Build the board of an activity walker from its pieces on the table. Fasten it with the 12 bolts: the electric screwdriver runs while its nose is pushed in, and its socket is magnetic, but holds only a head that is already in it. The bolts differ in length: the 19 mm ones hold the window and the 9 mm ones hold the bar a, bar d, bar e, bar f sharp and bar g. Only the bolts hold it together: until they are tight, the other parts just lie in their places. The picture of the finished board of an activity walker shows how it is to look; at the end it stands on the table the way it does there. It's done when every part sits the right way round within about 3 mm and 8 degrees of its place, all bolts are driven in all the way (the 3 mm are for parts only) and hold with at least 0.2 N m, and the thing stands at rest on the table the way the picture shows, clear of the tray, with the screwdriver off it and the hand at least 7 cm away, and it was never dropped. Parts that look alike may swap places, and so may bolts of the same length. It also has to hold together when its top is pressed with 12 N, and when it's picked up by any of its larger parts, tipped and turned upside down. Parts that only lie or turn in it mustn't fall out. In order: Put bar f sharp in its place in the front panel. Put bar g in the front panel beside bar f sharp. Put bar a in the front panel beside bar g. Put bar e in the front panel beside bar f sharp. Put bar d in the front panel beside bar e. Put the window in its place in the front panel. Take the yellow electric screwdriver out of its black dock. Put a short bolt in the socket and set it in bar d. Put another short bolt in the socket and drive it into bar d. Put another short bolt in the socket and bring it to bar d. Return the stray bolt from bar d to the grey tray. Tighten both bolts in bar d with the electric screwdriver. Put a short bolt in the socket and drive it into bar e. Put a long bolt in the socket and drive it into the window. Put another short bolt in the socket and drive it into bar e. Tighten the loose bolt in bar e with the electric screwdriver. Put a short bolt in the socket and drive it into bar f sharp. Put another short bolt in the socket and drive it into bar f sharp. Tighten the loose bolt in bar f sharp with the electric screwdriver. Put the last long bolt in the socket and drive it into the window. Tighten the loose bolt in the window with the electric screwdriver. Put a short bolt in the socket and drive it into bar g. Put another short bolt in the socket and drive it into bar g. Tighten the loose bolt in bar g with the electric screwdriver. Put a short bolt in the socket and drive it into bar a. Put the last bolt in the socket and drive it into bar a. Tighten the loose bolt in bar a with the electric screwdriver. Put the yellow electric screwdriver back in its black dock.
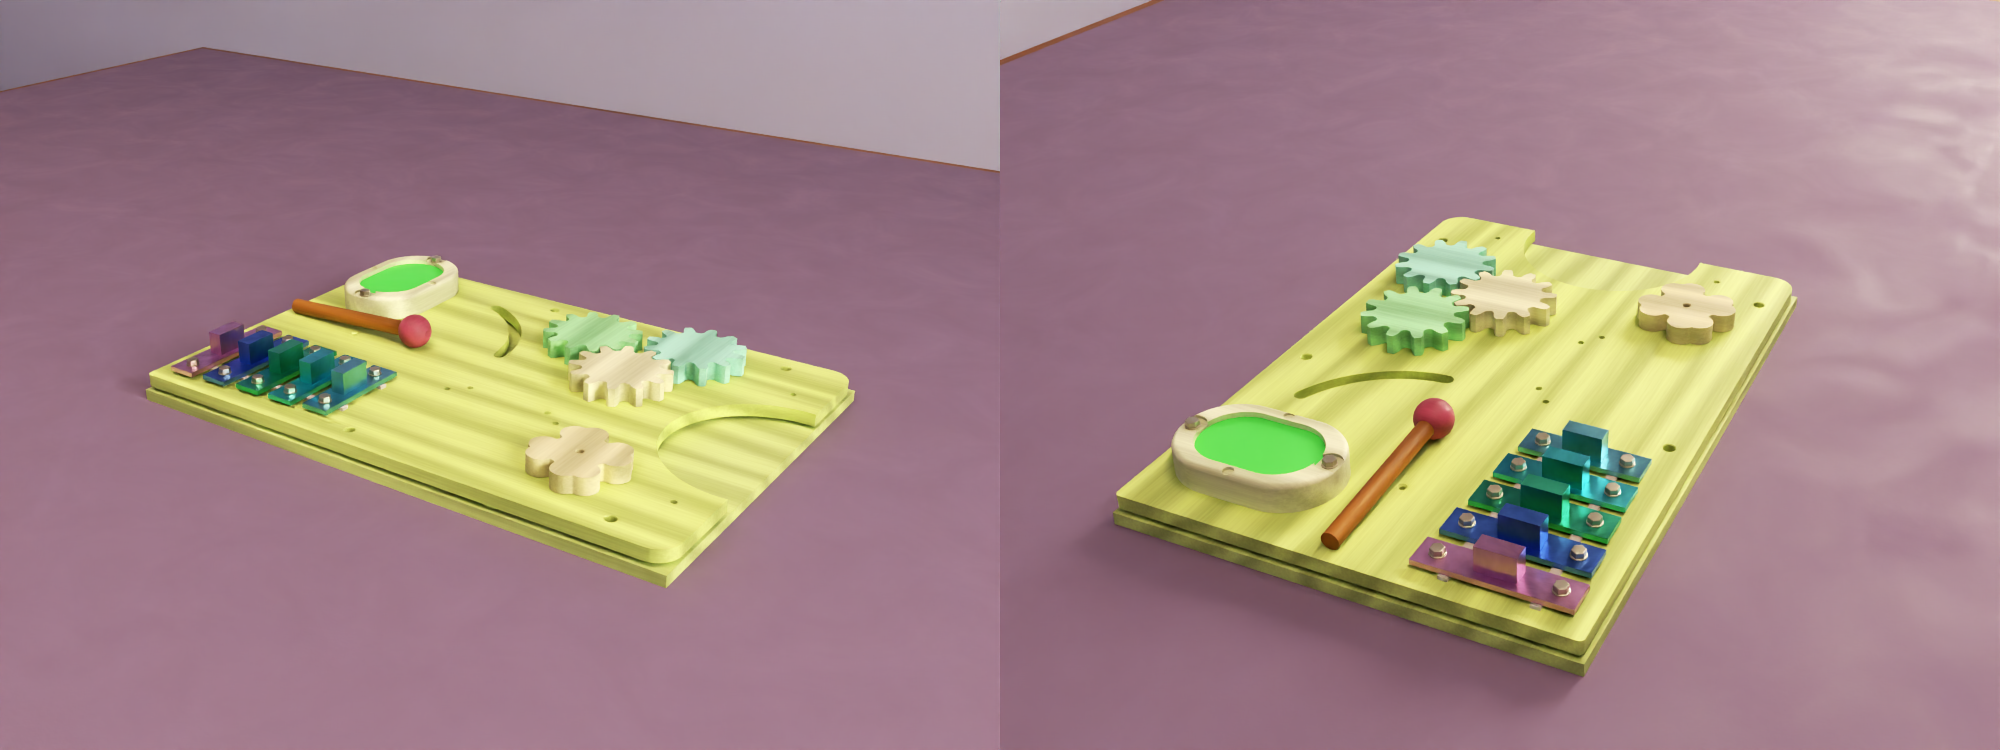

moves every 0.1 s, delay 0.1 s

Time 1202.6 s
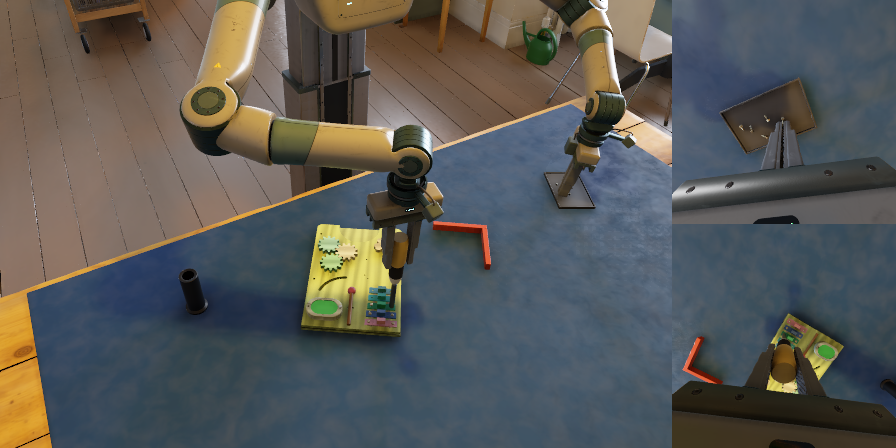C544 R529701439499600500404499472034e447628458 L652741536491600502475499403002e660645615

R499505501
hold
hold
hold
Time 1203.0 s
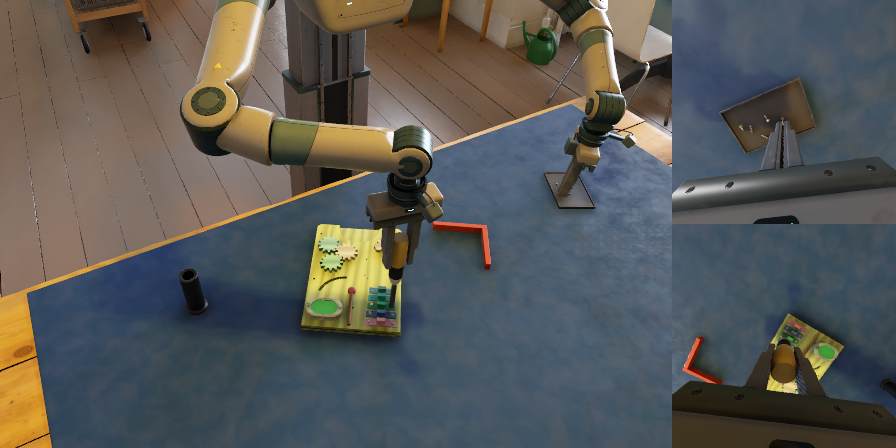C544 R529701439499600500404499472034e447629458 L652741536491600502475499403002e660645615

hold
hold
R499504500
R499505500
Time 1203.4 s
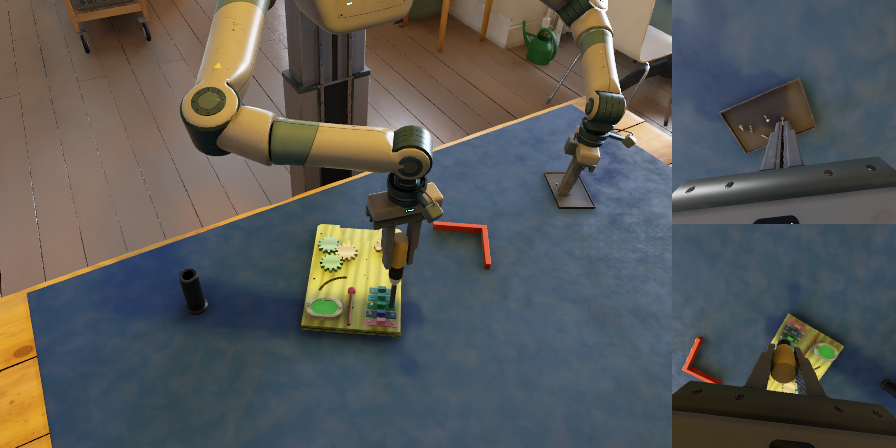C544 R529701439499600500404499472034e447629458 L652741536491600502475500403002e660645615

hold
hold
hold
hold
